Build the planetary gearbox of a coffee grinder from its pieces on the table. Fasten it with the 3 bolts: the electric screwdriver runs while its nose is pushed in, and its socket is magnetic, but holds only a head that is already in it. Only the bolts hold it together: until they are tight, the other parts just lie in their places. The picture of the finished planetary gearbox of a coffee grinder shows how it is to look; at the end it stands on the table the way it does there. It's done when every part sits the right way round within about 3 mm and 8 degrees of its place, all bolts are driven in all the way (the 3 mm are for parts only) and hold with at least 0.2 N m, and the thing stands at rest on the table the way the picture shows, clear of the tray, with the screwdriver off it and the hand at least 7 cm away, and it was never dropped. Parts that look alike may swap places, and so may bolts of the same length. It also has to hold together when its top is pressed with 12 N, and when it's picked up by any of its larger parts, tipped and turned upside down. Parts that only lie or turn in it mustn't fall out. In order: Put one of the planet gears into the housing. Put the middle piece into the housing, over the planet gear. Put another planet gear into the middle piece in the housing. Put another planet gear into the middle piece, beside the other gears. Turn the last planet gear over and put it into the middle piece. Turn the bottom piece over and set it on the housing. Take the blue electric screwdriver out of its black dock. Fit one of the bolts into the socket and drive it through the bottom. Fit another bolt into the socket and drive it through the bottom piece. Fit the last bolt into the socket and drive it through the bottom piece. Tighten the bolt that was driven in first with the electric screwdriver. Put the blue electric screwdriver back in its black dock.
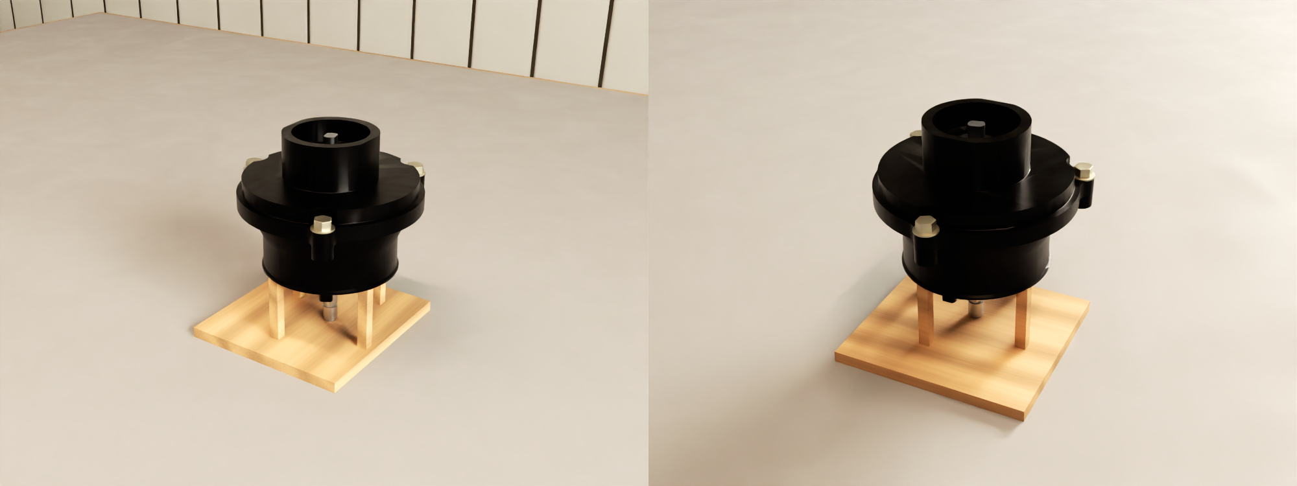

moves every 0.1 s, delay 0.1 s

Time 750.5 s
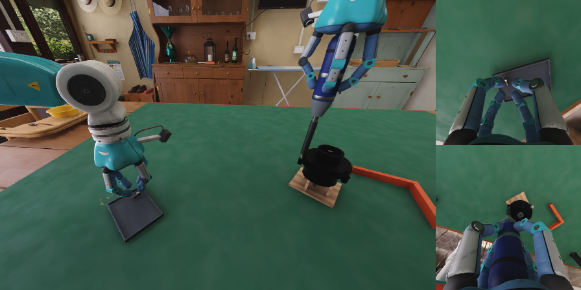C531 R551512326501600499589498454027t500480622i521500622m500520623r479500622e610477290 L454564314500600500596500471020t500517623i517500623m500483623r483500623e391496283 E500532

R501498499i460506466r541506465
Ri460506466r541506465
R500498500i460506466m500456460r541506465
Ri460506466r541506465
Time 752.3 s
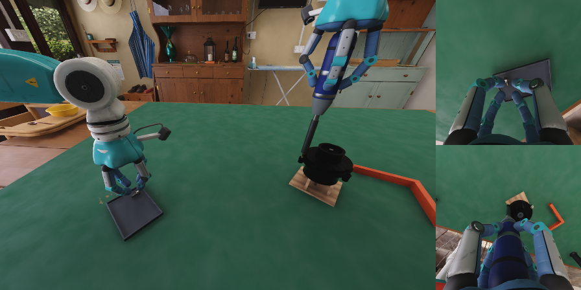C531 R551511326501600499589498454027t500480622i521500622m500520623r479500622e610474290 L454563314500600500596500471020t500517623i517500623m500483623r483500623e391495283 E500532

Ri460506467r541506466
Ri460506466m500456460r541506465
Ri460506466r541506465
Ri460506467m500457461r541506466
Ri460506466r541506465
Ri460506467r541506466
Ri460506466m500456460r541506465
Ri460506466r541506465
Ri460506467m500457461r541506466
Ri460506466r541506465
Ri460506467r541506466
Ri460506466m500456460r541506465
Ri460506466r541506465
Ri460506467m500457461r541506466
Ri460506466r541506465
Ri460506467r541506466
Ri460506466m500456460r541506465
Ri460506466r541506465
Ri460506467m500457461r541506466
Ri460506466r541506465
Ri460506467r541506466
Ri460506466m500456460r541506465
Ri460506466r541506465
Ri460506467m500457461r541506466
Ri460506466r541506465
Ri460506467r541506466
Ri460506467r541506466
Ri460506467r541506466
Ri460506466m500456460r541506465
Ri460506466r541506465
Ri460506467m500457461r541506466
Ri460506466r541506465
Ri460506467r541506466
Ri460506467r541506466
Ri460506467r541506466
Ri460506466m500456460r541506465
Ri460506466r541505465
Ri460506467m500457461r541505466
Ri460506466r541505465
Ri460506467r541505466
Ri460506467r541505466
Ri460506467r541505466
Ri460506466m500456460r541505465
Ri460506466r541505465
Ri460506467m500457461r541505466
Ri460506467r541505465
Ri460506467r541505466
Ri460506466m500456460r541505465
Ri460506466r541505465
Ri460506467m500457461r541505466
Ri460506467r541505465
Ri460506467r541505466
Ri460506466m500456460r541505465
Ri460506466r541505465
Ri460506467m500457461r541505466
Ri460506467r541505465
Ri460506467r541505466
Ri460506466m500456460r541505465
Ri460506466r541505465
Ri460506467m500457461r541505466
R500498499i460506467r541505465
R500500499i460506467r541505466
R500502499i460506466m500456460r541505465
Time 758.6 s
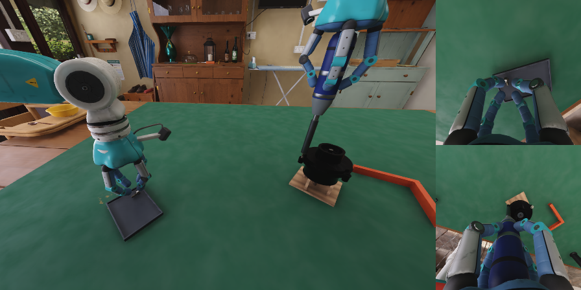C531 R551512326501600499589498454027t500480622i521500622m500520623r479500622e610474290 L454563314500600500596500471020t500517623i517500623m500483623r483500623e391495283 E500532

R500503498i460506466r541505465
R500503498i460506467r541505466
R500503499i460506467m500457461r541505465
R500504499i460506466m500457462r541505465
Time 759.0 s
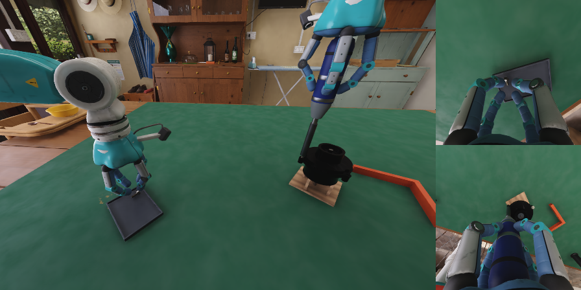C531 R551513326501600499589498454027t500480622i521500622m500520623r479500622e610475290 L454563314500600500596500471020t500517623i517500623m500483623r483500623e391495283 E500532

R500503500i460506466r541505465
Ri460506467r541505466
R500502499i460506467r541505466
Ri460506467r541505466
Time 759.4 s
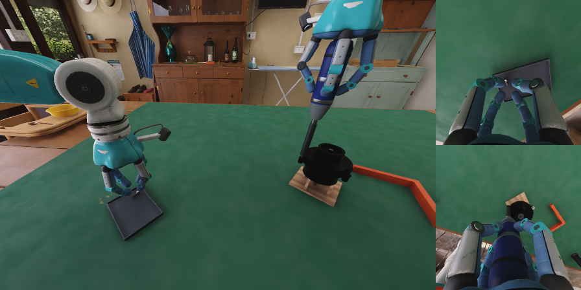C531 R551514326501600499589498454027t500480622i521500622m500520623r479500622e610476290 L454564314500600500596500471020t500517623i517500623m500483623r483500623e391496283 E500532

R500502499i460506467m500457461r541505465
R500503499i460506467r541505465
Ri460506467r541505466
Ri460506467m500457462r541505466
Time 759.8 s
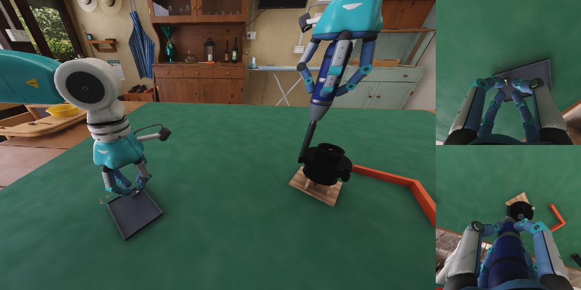C531 R551514326501600499589498454027t500480622i521500622m500520623r479500622e610476290 L454564314500600500596500471020t500517623i517500623m500483623r483500623e391496283 E500532

Ri460506467r541505466
Ri460506467r541505466
R500502499i460506467r541505466
R500503499i460506467r541505466
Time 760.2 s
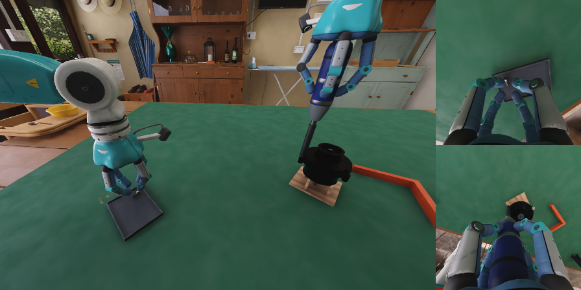C531 R551515326501600499589498454027t500480622i521500622m500520623r479500622e610476290 L454564314500600500596500471020t500517623i517500623m500483623r483500623e391496283 E500532

Ri460506467r541505466
Ri460506467r541505466
Ri460506467r541505466
Ri460506467r541505466
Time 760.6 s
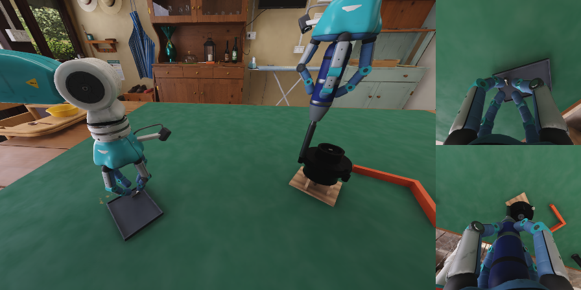C531 R551515326501600499589498454027t500480622i521500622m500520623r479500622e610476290 L454564314500600500596500471020t500517623i517500623m500483623r483500623e391496283 E500532

R500503498i460506467r541505466
Ri460506467r541505466
Ri460506467r541505466
Ri460506467r541505466
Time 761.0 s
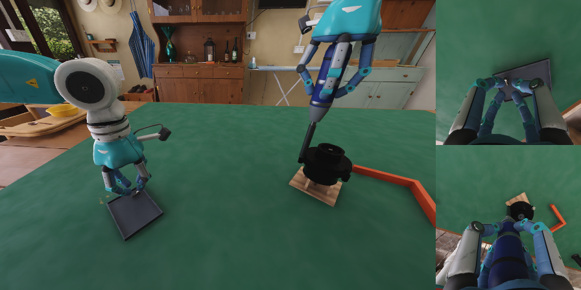C531 R551515326501600499589498454027t500480622i521500622m500520623r479500622e610476290 L454564314500600500596500471020t500517623i517500623m500483623r483500623e391496283 E500532

Ri460506467r541505466
Ri460506467r541505466
R501503499i460506467r541505466
Ri460506467r541505466
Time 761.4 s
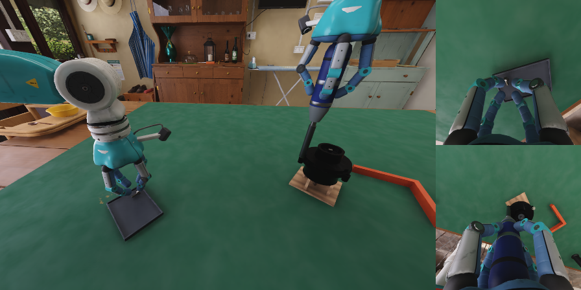C531 R551515326501600499589498454027t500480622i521500622m500520623r479500622e610476290 L454564314500600500596500471020t500517623i517500623m500483623r483500623e391496283 E500532

R500502499i460506467r541505466
R500502499i460506467r541505466
Ri460506467r541505466
Ri460506467r541505466
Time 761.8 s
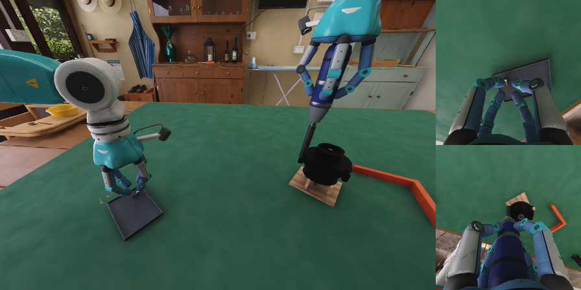C531 R551515326501600499589498454027t500480622i521500622m500520623r479500622e610477289 L454564314500600500596500471020t500517623i517500623m500483623r483500623e391496283 E500532

R500503499i460506467r541505466
Ri460506467r541505466
Ri460506467r541505466
Ri460506467r541505465
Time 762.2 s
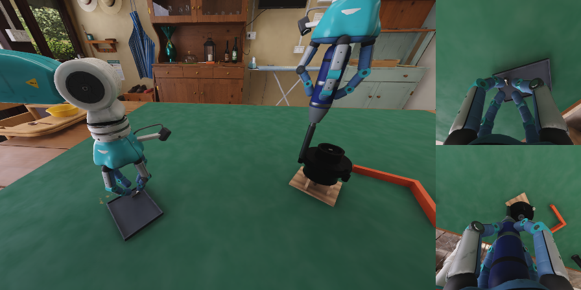C531 R551516326501600499589498454027t500480622i521500622m500520623r479500622e610477289 L454564314500600500596500471020t500517623i517500623m500483623r483500623e391496283 E500532

Ri460506467r541505465
R500503499i460506466r541505465
Ri460506466r541505465
Ri460506467r541505466
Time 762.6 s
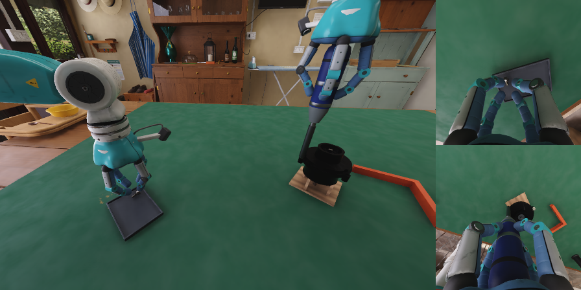C531 R551516326501600499589499454027t500480622i521500622m500520623r479500622e610477290 L454564314500600500596500471020t500517623i517500623m500483623r483500623e391496283 E500532

Ri460506467r541505466
Ri460506467r541505466
Ri460506467r541505466
Ri460506467r541505466
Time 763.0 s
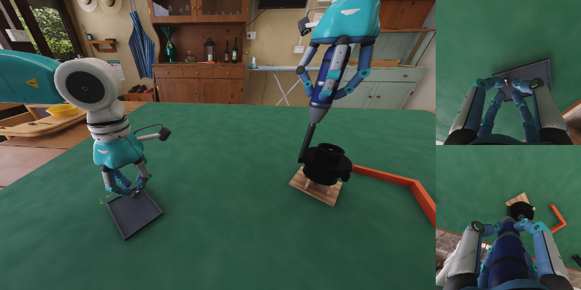C531 R551516326501600499589498454027t500480622i521500622m500520623r479500622e610477290 L454564314500600500596500471020t500517623i517500623m500483623r483500623e391496283 E500532

Ri460506467r541505466
Ri460506467r541505466
Ri460506467r541505466
Ri460506467r541505466
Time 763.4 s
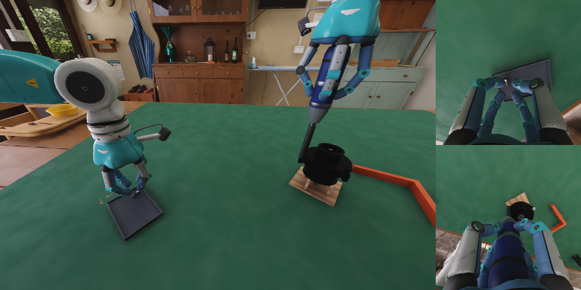C531 R551516326501600499589498454027t500480622i521500622m500520623r479500622e610477290 L454564314500600500596500471020t500517623i517500623m500483623r483500623e391496283 E500532

Ri460506467r541505466e503489499
Ri460506467r541505466
Ri460506466r541505465
Ri460505467r541505466
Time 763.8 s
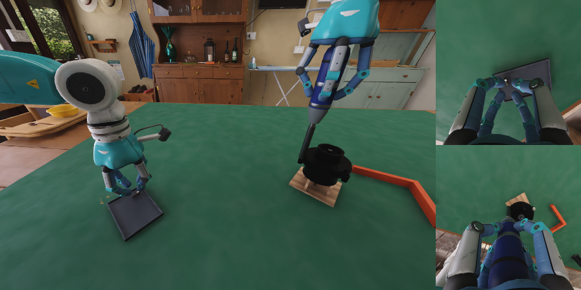C531 R551516326501600499589498454027t500480622i521500622m500520623r479500622e611474289 L454564314500600500596500471020t500517623i517500623m500483623r483500623e391496283 E500532

Ri460505467r541505466
Ri460505467r541505466
Ri460505467r541505466
Ri460505467r541505466
Ri460505467r541505466
Ri460505467r541505466
Ri460505467r541505466
Ri460505467r541505466
Ri460505467r541505466
Ri460505467r541505466
Ri460505467r541505466
Ri460505467r541505466
Ri460505467r541505466
Ri460505467r541505466
Ri460505467r541505466
Ri460505467r541505466
Ri460505467r541505466
Ri460505467r541505466
Ri460505467r541505466
Ri460505467r541505466
Ri460505467r541505466
Ri460505467r541505466
Ri460505467r541505466
Ri460505467r541505466
Ri460505467r541505466
Ri460505467r541505466
Ri460505467r541505466
Ri460505467r541505466
Ri460505467r541505466
Ri460505467r541505466
Ri460505467r541505466
Ri460505467r541505466
Ri460505467r541505466
Ri460505467r541505466
Ri460505467r541505466
Ri460505467r541505466
Ri460505467r541505466
R501501499i460505467r541505466 L500500500500497500500
R501497498i460505467r541505466 L500502501500493500500
R500492499i460505467r541505466 L500505502500489500500
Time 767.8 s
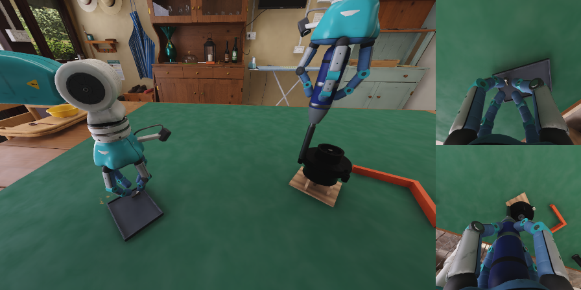C531 R551516326501600499589498454027t500480622i521500622m500520623r479500622e611474289 L454564314500600500596500473020t500517623i517500623m500483623r483500623e391496283 E500532

R500487499i460505467m499457461r541505465e499490501 L500508503500485500500
R500481499t500528482i460505466m499456460r541505465e500481500 L500509502500488500500
R500477499i460505467m499457461r541505466 L500508499500494500500e502507499
R500481499i460505466r541505465e499487500 L500506498
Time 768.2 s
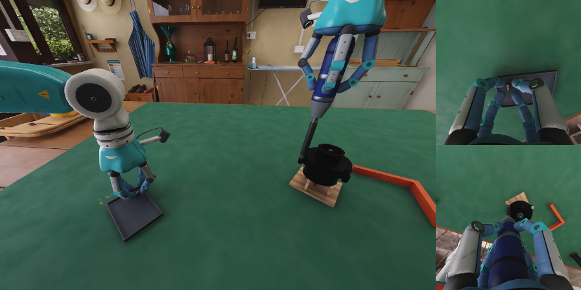C531 R551512326501600498589498454027t500480622i521500622m500520623r479500622e611469289 L454568315500600499600500491020t500517623i517500623m500483623r483500623e392498282 E500532

R500487499i460505467m499457462r541505466 L499504499e499505499
R500489500i460505466r541505465e500493500 L499500500501500500500
Ri460505466m499457461r541505465 L499500498
Ri460505467r541505465
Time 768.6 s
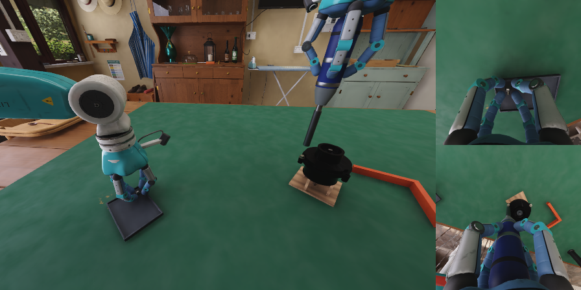C531 R551507326501600498589498454027t500480622i521500622m500520623r479500622e611466290 L454570316500600500600500492019t500516623i516500623m500483623r483500623e392500282 E500532

Ri460505466r541505465
Ri460505466r541505465
Ri460505466r541505465 Lt500496501i496500501m500505500r505500500
Ri460505466r541505465 Lt500496500
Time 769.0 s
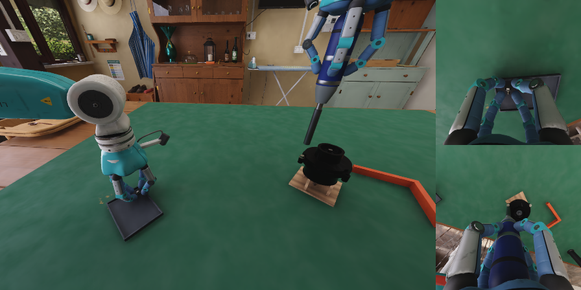C531 R551506326501600499589498454027t500480622i521500622m500520623r479500622e611465289 L454570316500600500600500492019t500516623i516500623m500483623r483500623e392500282 E500532

Ri460505466r541505465 Lt500495500i495500500m500505500r505500500
Ri460505466r541505465 Lt500495500i494500500m500505500r506500500
Ri460505466r541505465 Lt500495500i495500500m500505500r506500500
Ri460505466r541505465 Lt500495500i495500500m500506500r506500500
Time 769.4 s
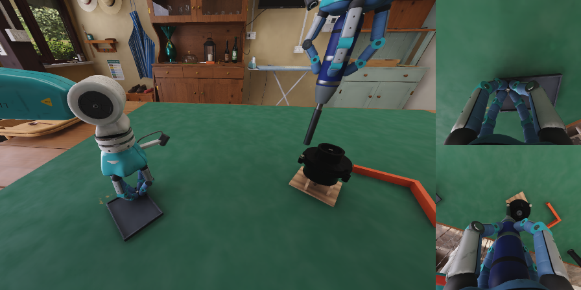C531 R551506326501600499589498454027t500480622i521500622m500520623r479500622e611465289 L454570316500600500600500492008t500511623i510500623m500489624r489500624e392500282 E500532

Ri460505466r541505465 Lt500498499i497500498m500504498r504500498
Ri460505466r541505465 Lt500495497i492500495m500508495r508500495
Ri460505466r541505465
Ri460505466r541505465 L500498498500504500500m500507496
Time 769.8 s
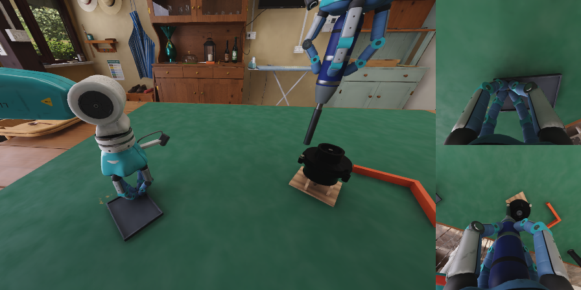C531 R551506326501600499589498454027t500480622i521500622m500520623r479500622e611465289 L454570316500600500600500492006t500509624i509500623m500490623r490500624e392500282 E500532

Ri460505466r541505465 L501498496500511500500i494500497
Ri460505466m499457461r541505465 L502498494500520500500
Ri460505466m499457461r541505465 L502498493500527500500
Ri460505466m499457461r541505465 L502499492500530500500r507500496
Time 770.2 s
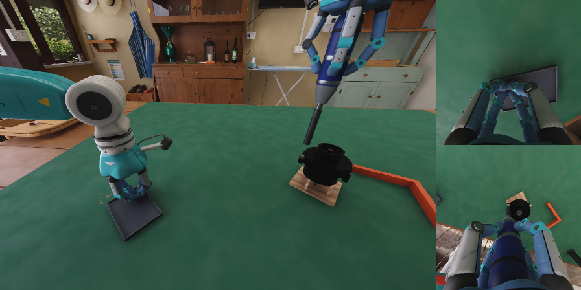C531 R551506326501600499589498454027t500480622i521500622m500520623r479500622e611465289 L455570314500600500596500470005t500509623i509500623m500490623r490500624e392499282 E500532

Ri460505466m499457461r541505465 L502499491500530500500
Ri460505466m499457461r541505465 L502499492500531500500
Ri460505467m499457461r541505465 L501499494500531500500
Ri460505467m499457461r541505465 L501500495500530500500
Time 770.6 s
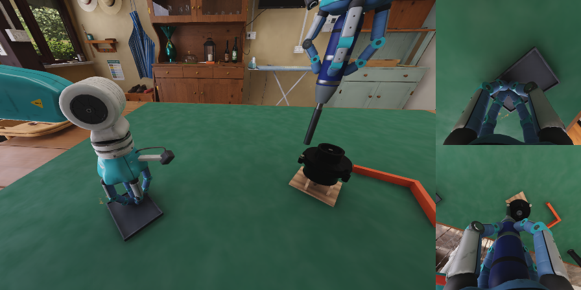C531 R551506326501600499589498454027t500480622i521500622m500520623r479500622e611465289 L455570311500600500576500435005t500509623i509500623m500490623r490500623e392497283 E500532

Ri460505466m499457461r541505465 L501500497500529500500
Ri460505466m499457461r541505465 L501499498500522500500
Ri460505466m499457461r541505465 L500499498500514500500
Ri460505467m499457461r541505465 L500499499500507500500
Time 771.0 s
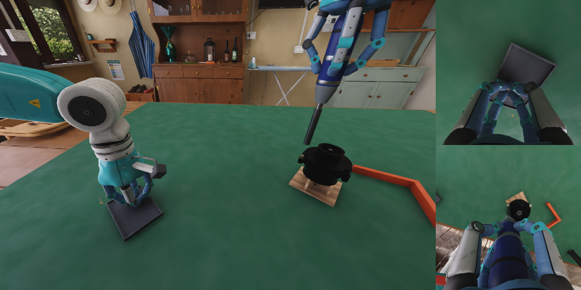C531 R551506326501600499589498454027t500480622i521500622m500520623r479500622e611465289 L456570310499600500541500409005t500509623i509500623m500490623r490500623e392494284 E500532

Ri460505467m499457461r541505465
Ri460505466m499457461r541505465
Ri460505466m499457461r541505465 Lm500506497
Ri460505467m499457461r541505465
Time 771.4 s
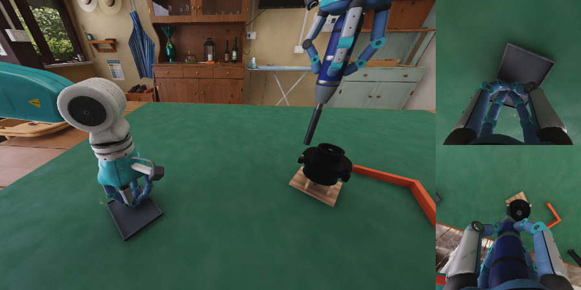C531 R551506326501600499589498454027t500480622i521500622m500520623r479500622e611465289 L456570310499600500537500407005t500509623i509500623m500490623r490500623e392494284 E500532

Ri460505467m499457461r541505465 Lt500496498i495500498m500505498r505500498
Ri460505467m499457461r541505465 Lt500499499i498500499m500502499r502500499
Ri460505466m499457461r541505465 L500499499t500501500i501500500m500499500r499500500
Ri460505466m499457461r541505465 L500497499t500502500i502500500m500498500r498500500
Ri460505467m499457461r541505465 L499495499t500503500i503500500m500497500r497500500
Ri460505467m499457461r541505465 L497491501t500504500i504500500m500496500r496500500
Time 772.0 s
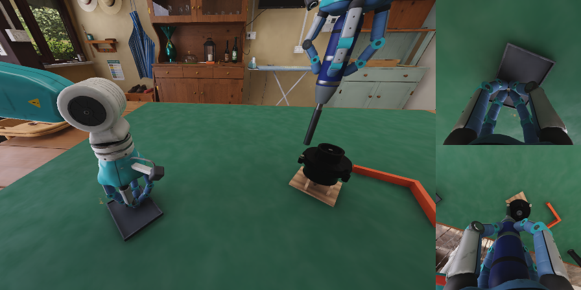C531 R551506326501600499589498454027t500480622i521500622m500520623r479500622e611465289 L456570310499600500537500407008t500511624i510500623m500489623r489500623e392494284 E500532

Ri460505467m499457461r541505465 L494489502t500505500i505500500m500495500r495500500
Ri460505466m499457461r541505465 L492492502
Ri460505466m499457461r541505465 L491496503i503500500
Ri460505467m499457461r541505465 L494498502
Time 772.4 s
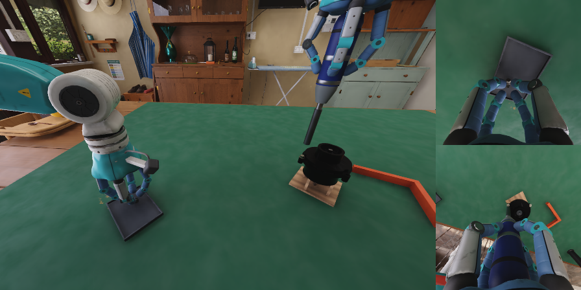C531 R551506326501600499589498454027t500480622i521500622m500520623r479500622e611465289 L453567311499600500537500407017t500516624i515500623m500485623r485500623e390492284 E500532

Ri460505467m499457461r541505465
Ri460505467m499457461r541505465
Ri460505466m499457461r541505465
Ri460505466m499457461r541505465
Ri460505467m499457461r541505465
Ri460505467m499457461r541505465 L500498499
Ri460505467m499457461r541505465
Ri460505467m499457461r541505465
Ri460505467m499457461r541505465
Ri460505467m499457461r541505465
Ri460505467m499457461r541505465
Ri460505467m499457461r541505465
Ri460505467m499457461r541505465
Ri460505467m499457461r541505465
Ri460505467m499457461r541505465
Ri460505467m499457461r541505465
Ri460505467m499457461r541505465
Ri460505467m499457461r541505465
Ri460505467m499457461r541505465
Ri460505467m499457461r541505465
Ri460505467m499457461r541505465
Ri460505467m499457461r541505465
Ri460505467m499457461r541505465
Ri460505467m499457461r541505465
Ri460505467m499457461r541505465
Ri460505467m499457461r541505465
Ri460505467m499457461r541505465
Ri460505467m499457461r541505465
Ri460505467m499457461r541505465
Ri460505467m499457461r541505465
R499498499i460505467m499457461r541505465
R495501500501498503500i460505467m499457461r541505465 L499499499
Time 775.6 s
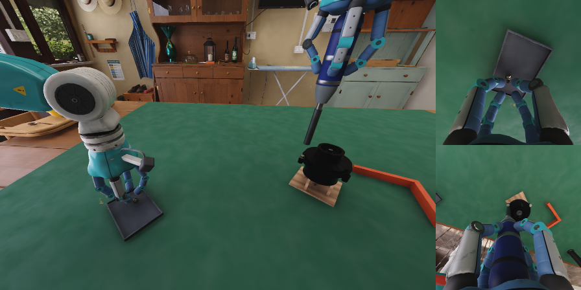C531 R551506326501600499589498454027t500480622i521500622m500520623r479500622e611465289 L452567312499600500537500407019t500516623i516500623m500484623r483500623e389491283 E500532

R490505501503496506500i460505467m499457461r541505465 L499499499500501500500
R481512501506493509500i460505467m499457461r541505465 L499500500500502500500
R473518501508490513500i460505467m499457461r541505465 L499501501500503500500
R469523501510488516500i460505467m499457461r541505465 L498503500
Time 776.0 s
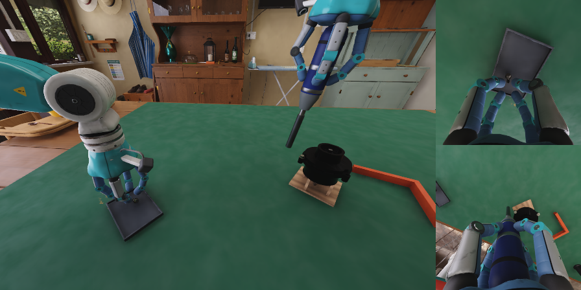C531 R544511327490599504592511462027t500480622i521500622m500520623r479500622e611469289 L452567312499600500535500406019t500516624i516500623m500484623r483500623e389491283 E500532

R469525501512487518500i460505467m499457461r541505465 L498504500500502500500
R469526497514487518500i460505467m499457461r541505465 L499505500
R469527492515487517500i460505467m499457461r541505465 L500505500
R472527484516488516500i460505467m499457461r541505465 L501503499
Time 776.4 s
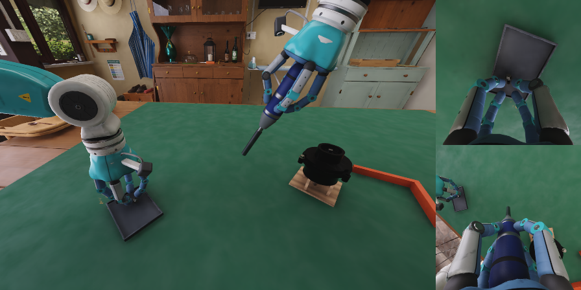C531 R529523328463591518590540485027t500480622i521500622m500520623r479500622e613481287 L451570312499600500533500406019t500516623i516500623m500484623r483500623e389492283 E500532

R477526478516489516500i460505467m499457461r541505465 L501501499
R479525471517489516500i460505467m499457461r541505465
R478525465518489515500i460505467m499457461r541505465
R479525459518490515500i460505467m499457461r541505465
